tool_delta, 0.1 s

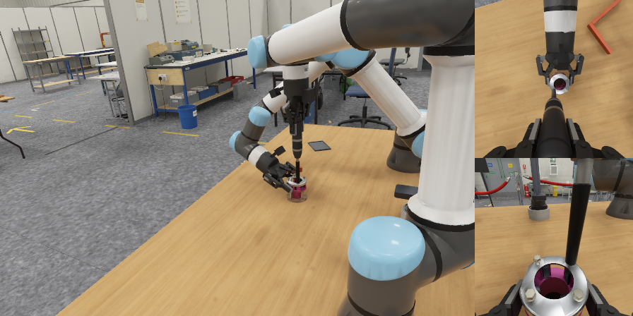R 156 536 1011, 67 41 -62, -68 0 -74, 68. L 162 314 978, 1 100 0, 70 0 72, 31. Camera 586, -3 38 92, 100 8 0

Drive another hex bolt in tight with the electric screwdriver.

R500500500500500500490 L505505477500501500470
